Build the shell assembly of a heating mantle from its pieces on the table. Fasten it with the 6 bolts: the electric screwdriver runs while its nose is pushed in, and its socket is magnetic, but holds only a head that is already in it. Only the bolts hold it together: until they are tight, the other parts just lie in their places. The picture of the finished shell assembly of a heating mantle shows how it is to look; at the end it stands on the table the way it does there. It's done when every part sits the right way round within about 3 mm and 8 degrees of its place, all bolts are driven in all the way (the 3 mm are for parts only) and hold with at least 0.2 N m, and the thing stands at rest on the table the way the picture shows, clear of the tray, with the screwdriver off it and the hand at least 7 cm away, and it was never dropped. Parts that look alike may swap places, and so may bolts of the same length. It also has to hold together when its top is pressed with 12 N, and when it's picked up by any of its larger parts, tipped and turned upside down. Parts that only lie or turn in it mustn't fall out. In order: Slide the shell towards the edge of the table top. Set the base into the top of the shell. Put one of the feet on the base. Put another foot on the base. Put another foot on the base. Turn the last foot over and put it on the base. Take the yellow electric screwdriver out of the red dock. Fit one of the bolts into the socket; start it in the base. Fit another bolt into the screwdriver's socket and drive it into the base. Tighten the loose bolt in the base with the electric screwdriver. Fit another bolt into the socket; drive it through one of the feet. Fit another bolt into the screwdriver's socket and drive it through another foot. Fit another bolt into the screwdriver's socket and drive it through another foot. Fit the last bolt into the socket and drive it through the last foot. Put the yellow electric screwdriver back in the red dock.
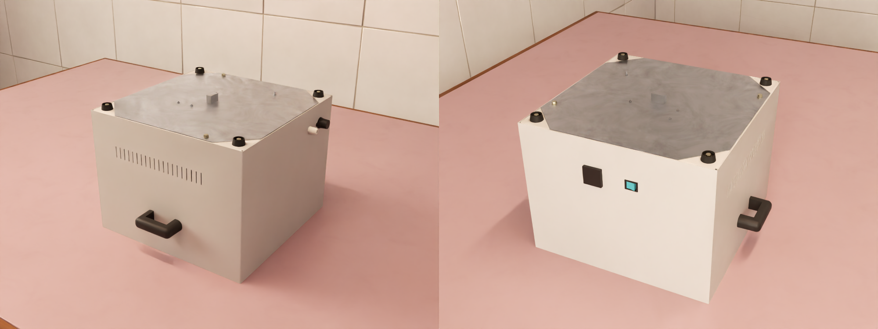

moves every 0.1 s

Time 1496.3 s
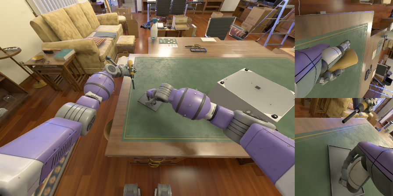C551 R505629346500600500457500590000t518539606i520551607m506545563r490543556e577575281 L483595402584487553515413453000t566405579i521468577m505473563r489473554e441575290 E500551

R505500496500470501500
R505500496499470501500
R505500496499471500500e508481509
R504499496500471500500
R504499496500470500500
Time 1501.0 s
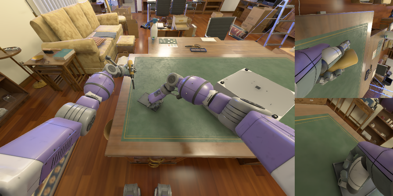C551 R511633339500600499402499480001t518535606i519558607m506545563r490543556e572568289 L483595402584487553515413453000t566405579i521468577m505473563r489473554e440575290 E500551

Ri500501501
hold
R500498500
R500495500i500500501
R500492500i500501500m500499502r500499502
R500490499500502500500m500499506r500499505
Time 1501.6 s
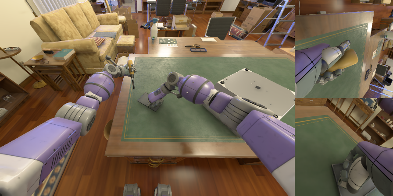C551 R511630339500600500402500481001t518536606i519558608m506544564r490542557e573567289 L483595402584487553515413453000t566405579i521468577m505473563r489473554e440575290 E500551

R501490499500506500500t500499500i499501499m500498507r500498507
R501491499500513500500m500499507r500498506
R501495497500523500500m500500506r500499505
R502499496500530500500m500500502
R502500495500533501500m500500502r500500502
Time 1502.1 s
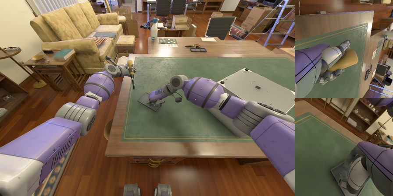C551 R511628338500600500401500517001t518535606i518559608m506543572r490540565e582567284 L483595402584487553515413453000t566405579i521468577m505473563r489473554e440575290 E500551

R502500495500533501500m500500502
R501500496500533501500r500500501
R501500497500534500500
R501500499500534500500
R501500500500533500500
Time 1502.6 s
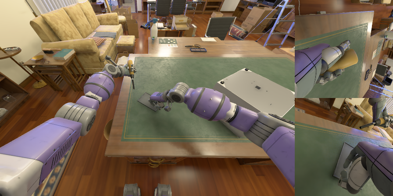C551 R512628337500600499428500570002t518535606i518559608m506543574r490540566e589571276 L483595402584487553515413453000t566405579i521468577m505473563r489473554e440575290 E500551

R501500499500534500500
R500500499500535500500
R500500500501534500500e485517494
R500500500500533500500
R500500499500533499500
